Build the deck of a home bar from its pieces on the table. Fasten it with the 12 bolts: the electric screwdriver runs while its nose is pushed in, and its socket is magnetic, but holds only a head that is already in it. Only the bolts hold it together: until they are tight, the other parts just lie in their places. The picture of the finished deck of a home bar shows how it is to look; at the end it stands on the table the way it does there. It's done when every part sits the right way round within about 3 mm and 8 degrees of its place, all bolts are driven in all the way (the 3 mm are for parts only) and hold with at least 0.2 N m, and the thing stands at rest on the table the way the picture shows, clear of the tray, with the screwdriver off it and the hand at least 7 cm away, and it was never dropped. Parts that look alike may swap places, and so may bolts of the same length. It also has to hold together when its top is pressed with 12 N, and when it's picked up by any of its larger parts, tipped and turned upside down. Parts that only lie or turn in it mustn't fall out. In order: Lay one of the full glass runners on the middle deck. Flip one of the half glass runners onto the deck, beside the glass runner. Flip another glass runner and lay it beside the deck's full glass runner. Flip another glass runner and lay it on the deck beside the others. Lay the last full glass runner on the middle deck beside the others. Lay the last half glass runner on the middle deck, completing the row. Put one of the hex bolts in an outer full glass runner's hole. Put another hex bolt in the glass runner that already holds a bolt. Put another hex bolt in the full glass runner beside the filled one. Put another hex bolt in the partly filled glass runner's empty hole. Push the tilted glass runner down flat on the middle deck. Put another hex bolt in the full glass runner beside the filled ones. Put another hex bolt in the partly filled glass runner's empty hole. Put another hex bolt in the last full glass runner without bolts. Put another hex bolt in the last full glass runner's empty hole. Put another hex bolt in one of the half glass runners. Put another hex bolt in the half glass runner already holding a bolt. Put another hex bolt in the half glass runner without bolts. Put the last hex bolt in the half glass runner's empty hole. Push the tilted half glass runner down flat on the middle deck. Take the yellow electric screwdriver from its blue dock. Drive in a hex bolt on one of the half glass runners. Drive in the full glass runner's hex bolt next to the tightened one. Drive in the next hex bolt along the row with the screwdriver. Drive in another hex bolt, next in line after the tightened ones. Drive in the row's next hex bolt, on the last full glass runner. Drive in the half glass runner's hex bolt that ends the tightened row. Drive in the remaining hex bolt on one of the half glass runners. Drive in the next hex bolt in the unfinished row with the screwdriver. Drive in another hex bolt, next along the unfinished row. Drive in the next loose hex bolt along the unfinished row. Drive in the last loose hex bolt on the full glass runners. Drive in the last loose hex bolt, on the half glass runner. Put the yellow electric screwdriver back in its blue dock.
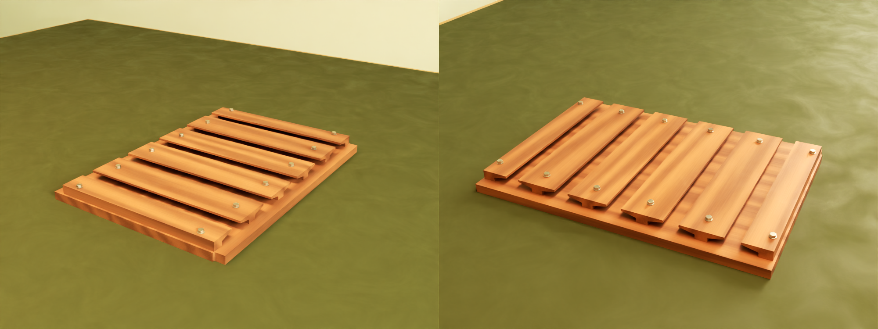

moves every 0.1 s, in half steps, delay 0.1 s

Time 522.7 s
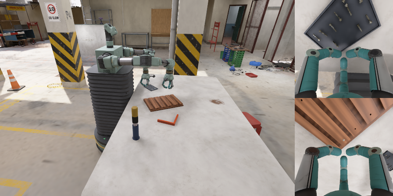C527 R551647585500600500444500583013t500485632i512507632m487507633e497571543 L497665644500600500545500411012t500514632i513493632m488493632e510591711

L532392495500434500500
L540386494500422500500
L544392494500418500500
L538410493500428500500
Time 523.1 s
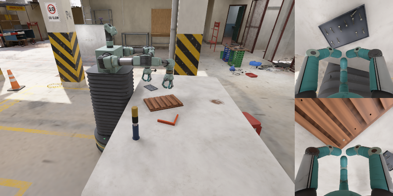C527 R551647585500600500444500583013t500485632i512507632m487507633e497571543 L502650643500600499571500430012t500514632i513493632m488493632e510584712

L530432495502444500500
L518454497502462500500
hold
hold
